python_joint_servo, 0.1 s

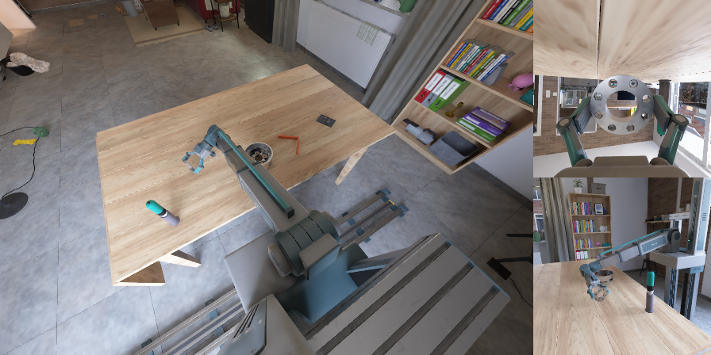R joints -2 74 136 127 62 -94 64, 691 223 62, -24 87 -43, -95 -30 -9, 89. Torso joints 630. Base. Camera 14 136 844, 45 -26 -85, -50 -87 0
arm.servo_j([-0.036, 1.291, 0.136, 0.127, 1.076, -1.647, 1.116])
arm.gripper.move(0.089)
torso.move(0.630)
base.move(0.000, 0.000, 0.000)

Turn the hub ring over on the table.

arm.servo_j([-0.014, 1.258, 0.146, 0.137, 1.191, -1.723, 1.167])
arm.gripper.move(0.076)
